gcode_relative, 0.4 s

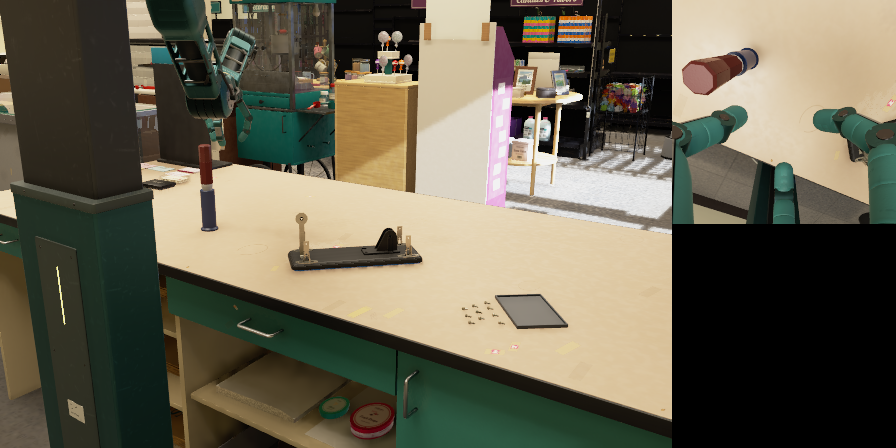R 490 296 263, 3 -1 -100, -1 -100 1, 64, tips 0 -45 153, 33 19 152, -33 19 152. Base. Camera -717 -969 543, 76 58 -28, 60 -80 -1

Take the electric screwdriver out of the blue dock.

G91 G1 X5.0 Y70.4 Z12.3 A0.1 B1.6 C-16.2 S60.6
M100 (thumb) 0.0 1.9 0.8
M100 (index) 10.7 6.0 2.4
M100 (middle) -10.9 6.2 2.4
